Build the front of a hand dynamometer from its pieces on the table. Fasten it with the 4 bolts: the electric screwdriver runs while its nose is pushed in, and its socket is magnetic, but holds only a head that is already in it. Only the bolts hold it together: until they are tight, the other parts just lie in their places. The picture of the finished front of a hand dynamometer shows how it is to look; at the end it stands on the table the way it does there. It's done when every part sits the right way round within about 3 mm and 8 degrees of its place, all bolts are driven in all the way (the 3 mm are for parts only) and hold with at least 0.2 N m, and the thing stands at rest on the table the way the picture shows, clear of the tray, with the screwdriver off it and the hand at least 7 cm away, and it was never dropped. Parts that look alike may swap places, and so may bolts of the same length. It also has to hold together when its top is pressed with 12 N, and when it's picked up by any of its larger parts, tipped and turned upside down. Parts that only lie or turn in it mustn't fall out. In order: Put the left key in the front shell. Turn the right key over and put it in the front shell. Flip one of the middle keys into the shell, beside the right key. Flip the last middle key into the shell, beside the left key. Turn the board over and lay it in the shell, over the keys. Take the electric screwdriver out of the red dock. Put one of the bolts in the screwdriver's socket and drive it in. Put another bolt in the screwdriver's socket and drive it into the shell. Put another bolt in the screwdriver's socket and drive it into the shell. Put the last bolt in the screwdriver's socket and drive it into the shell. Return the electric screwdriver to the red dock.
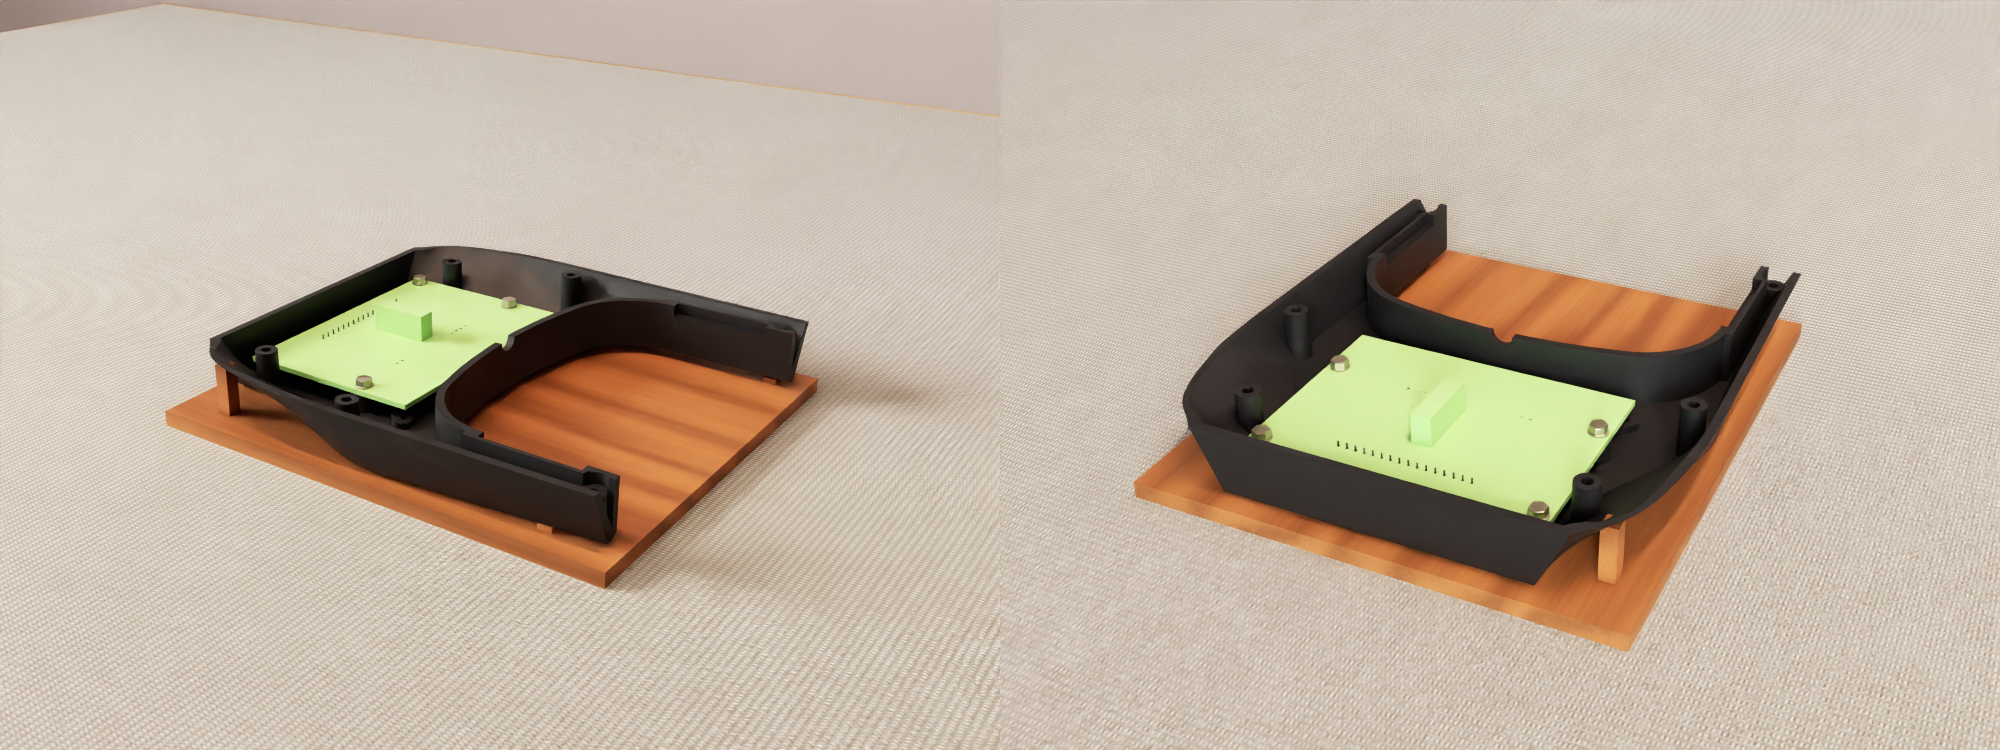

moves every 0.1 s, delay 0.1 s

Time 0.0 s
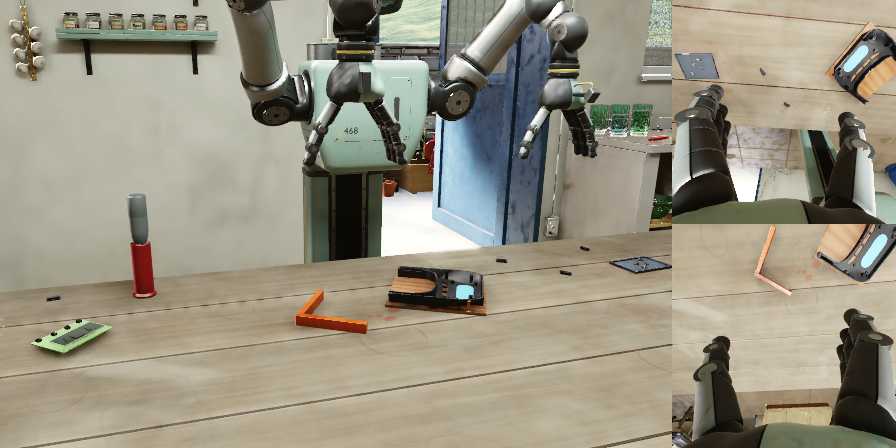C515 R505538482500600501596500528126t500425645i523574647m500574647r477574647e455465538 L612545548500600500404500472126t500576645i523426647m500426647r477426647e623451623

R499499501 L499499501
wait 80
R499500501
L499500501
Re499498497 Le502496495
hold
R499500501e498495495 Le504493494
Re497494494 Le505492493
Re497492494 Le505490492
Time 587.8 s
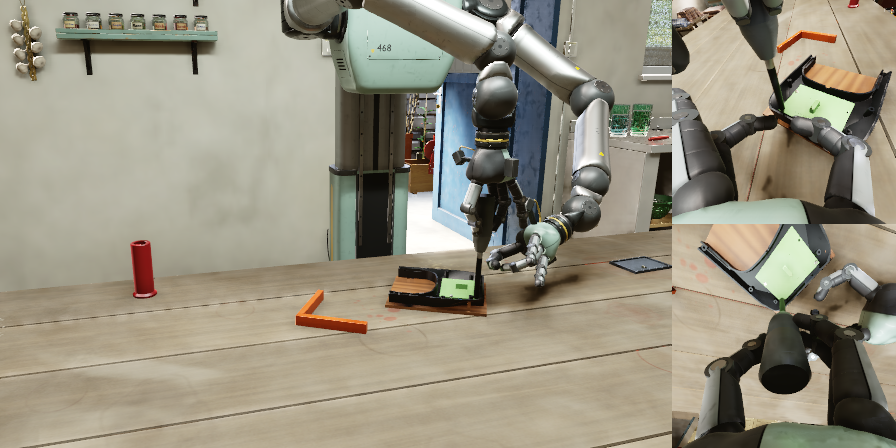C515 R568574507501600502583498556027t500477644i523518646m500522646r477578645e506465528 L577599516417538459465520591013t500516629i523399631m500485630r477399631e653522606

hold
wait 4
L498500500
R498500502 L495504499
R498499501 L493508497
L491511496
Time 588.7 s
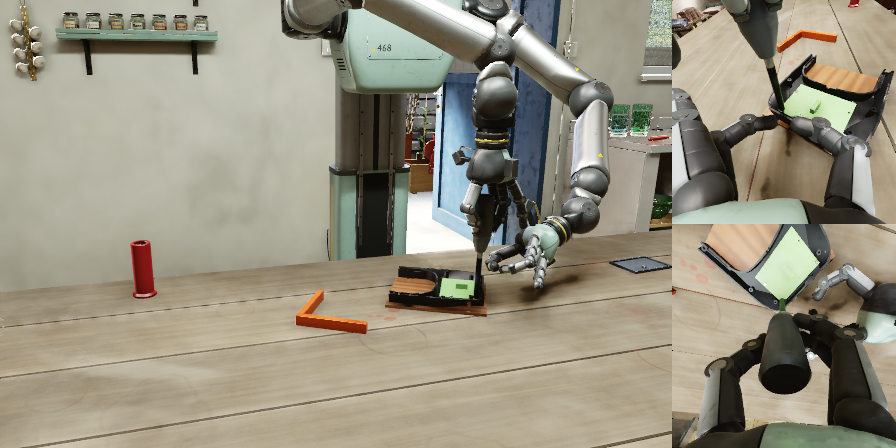C515 R568574507501600502583498556027t500477644i523518646m500522646r477578645e505465528 L576600516417538459465520591013t500516629i523399631m500485630r477399631e652522606

L490511497
L493510499
Rt500528487 L497507500
L499504500
L499503500
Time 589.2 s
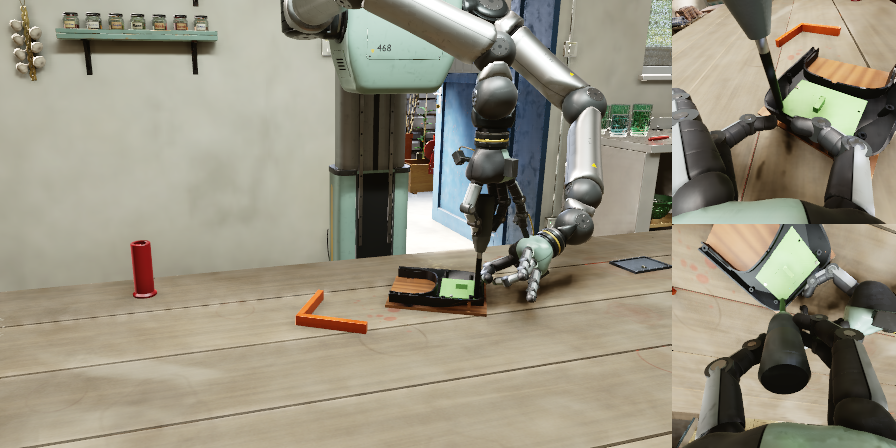C515 R568574507501600502583498556027t500477644i523518646m500522646r477578645e505465528 L573606514417538459465520591013t500516629i523399631m500485630r477399631e647526603

L499502501
L499501501
hold
hold
R499499501
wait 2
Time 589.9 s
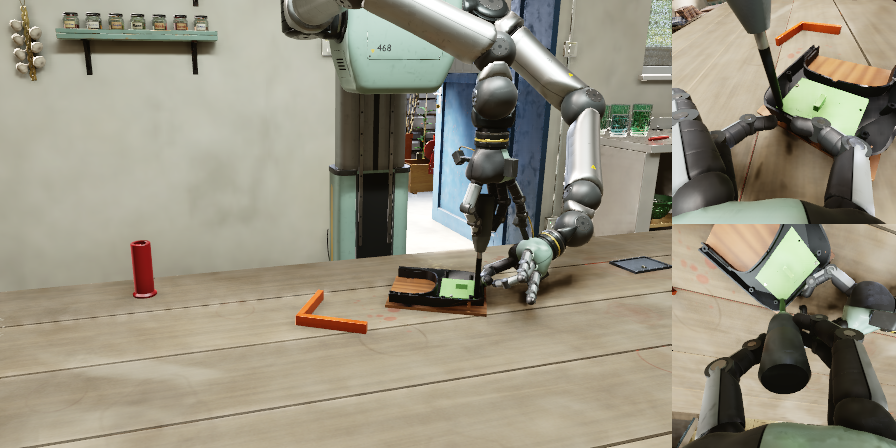C515 R568574507501600502583498556027t500477644i523518646m500522646r477578645e505465528 L573607514417538459465520591013t500516629i523399631m500485630r477399631e646526603

hold
Lt500501500
hold
R498497501
R498494501 Lt500501501
R499492500
R499490501
R499491501
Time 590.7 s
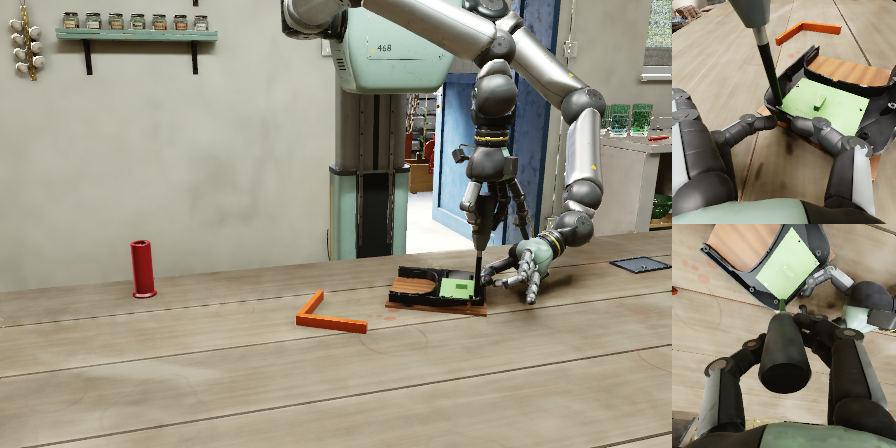C515 R568573507501600502583498556027t500477644i523518646m500522646r477578645e505464528 L573606514417538459465520591014t500517629i523399631m500485630r477399631e646526603

R499491501 L499499501
R499491501 L499497501
R499491501 L499493501
R499492501 L499489501
L499490501
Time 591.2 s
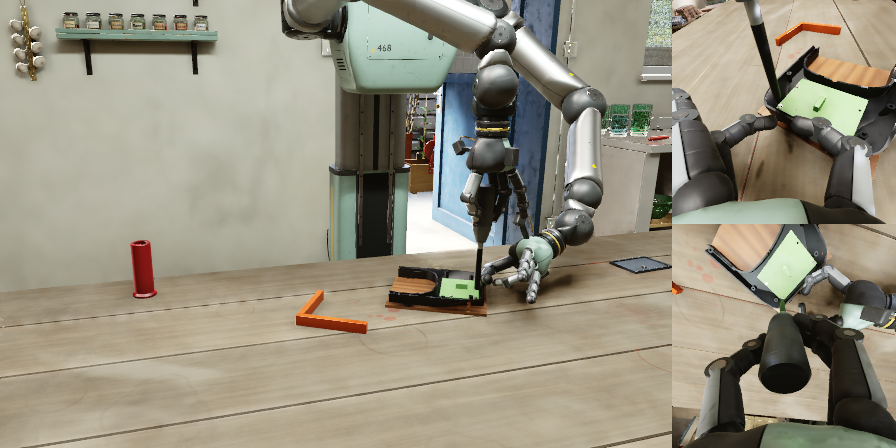C515 R568569507501600502583498556027t500477644i523518646m500522646r477578645e504461528 L573605514417538459465520591014t500517629i523399631m500485630r477399631e647526603

hold
hold
hold
hold
hold
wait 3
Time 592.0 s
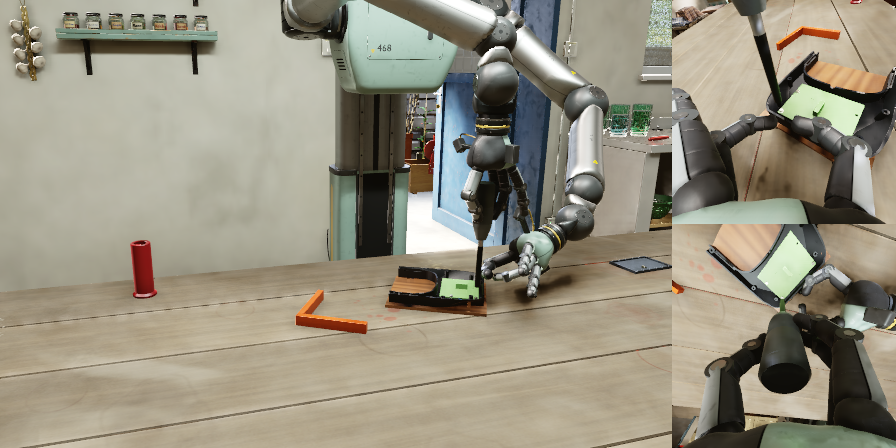C515 R568568507501600502583498556027t500477644i523518646m500522646r477578645e504461528 L573603514417538459465520591014t500517629i523399631m500485630r477399631e648525604

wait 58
R498496501 L500497501
R498494501 L502492502
R499491501 L507488504500500498500t500497499i500498498m500502500r500498498
R499488501 L516487509501500497500t500498499i500499499r500499499
R498485501 L528489513501500495500i500501500r500500499
R498483502 L538493517502501494500r500501500e521479510
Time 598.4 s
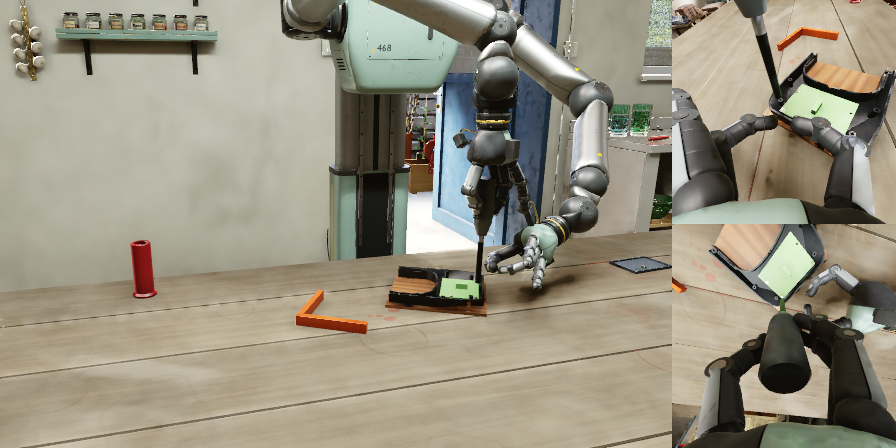C515 R568565506501600502583498556027t500477644i523518646m500522646r477578645e503459528 L577600516418540459465521591012t500516629i523399631m500487630r477400631e653522607

R499482502 L544498520503501492500t500499500
R499482501 L546501521503501491500i500498498
R498483501 L546501521503502490500r500497497
R498483500 L546500522504502488500
R499483500 L545500523504502487500r500495496
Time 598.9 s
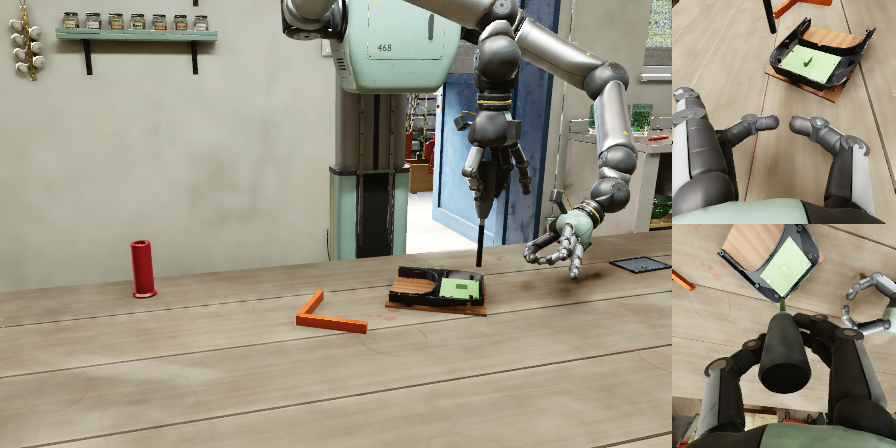C515 R568558507501600502583498556027t500477644i523518646m500522646r477578645e502454528 L599599525423552462469521593010t500515629i523404635m500487630r477405635e664510615

R499482501 L544500523504502488500e513477508
R499482501 L545501523505502488500
R498482501e502489503 L546500523505502487500r500496496
R499483502 L545500523505502487500r500496497
R502484502500501500500 L545500523504502487500
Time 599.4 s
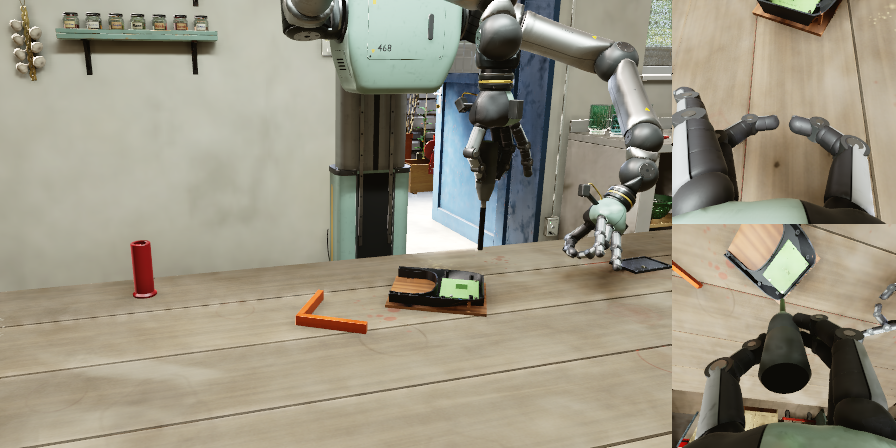C515 R568548507501600502583498556027t500477644i523518646m500522646r477578645e501449529 L626600539438573470477520595010t500515629i523404635m500487630r477400632e672498622

R507487504500503500500 L544501523505502488500r500496496
R516489506500507500500 L545501523505502488500r500498498
R524491507500511500500 L545500521505502488500
R530494509500513500500 L545501522505502487500
R530496509500513500500 L543501522505503487500
